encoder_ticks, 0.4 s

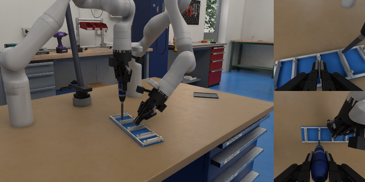R joints 92 48 81 99 -49 78 -104, 367 -6 182, 0 0 -100, 97 -24 0, 31. L joints 7 53 -14 96 -44 47 -47, 454 7 50, -27 -61 -74, -91 41 0, 4. Camera 1093 -584 408, -71 65 -26, 67 74 1
3090,2592,2973,3177,1494,2930,862,31,2126,2652,1890,3143,1550,2588,1513,4

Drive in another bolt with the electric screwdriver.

3093,2595,2971,3186,1489,2920,865,0,2126,2652,1890,3143,1550,2588,1513,7
